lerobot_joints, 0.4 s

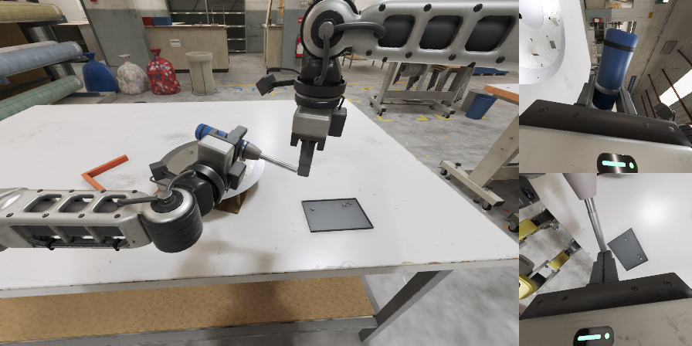R joints 115 33 -100 101 -68 90 -2, 419 -109 172, 0 1 -100, 93 -37 0, 1. L joints 76 35 -92 129 -15 -73 -14, 490 9 194, 93 -37 -1, -8 -23 97, 34. Torso joints 270. Base. Head -4 38. Camera 126 -6 396, 78 -6 -62, -7 -100 0
{"right_j1.pos": 115.3, "right_j2.pos": 33.0, "right_j3.pos": -99.7, "right_j4.pos": 101.3, "right_j5.pos": -68.4, "right_j6.pos": 89.6, "right_j7.pos": -1.5, "right_grip.pos": 1, "left_j1.pos": 76.4, "left_j2.pos": 34.6, "left_j3.pos": -91.8, "left_j4.pos": 128.7, "left_j5.pos": -14.8, "left_j6.pos": -72.6, "left_j7.pos": -13.6, "left_grip.pos": 31, "t1.pos": 270.2, "forward.pos": 0.0, "left.pos": 0.0, "turn_left.pos": 0.0, "pan.pos": -4.1, "tilt.pos": 38.1}

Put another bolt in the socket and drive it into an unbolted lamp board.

{"right_j1.pos": 115.2, "right_j2.pos": 33.0, "right_j3.pos": -99.8, "right_j4.pos": 101.4, "right_j5.pos": -68.5, "right_j6.pos": 89.6, "right_j7.pos": -1.5, "right_grip.pos": 17, "left_j1.pos": 76.5, "left_j2.pos": 34.6, "left_j3.pos": -91.7, "left_j4.pos": 128.8, "left_j5.pos": -14.7, "left_j6.pos": -72.5, "left_j7.pos": -13.6, "left_grip.pos": 0, "t1.pos": 270.3, "forward.pos": 0.0, "left.pos": 0.0, "turn_left.pos": 0.0, "pan.pos": -4.1, "tilt.pos": 38.1}
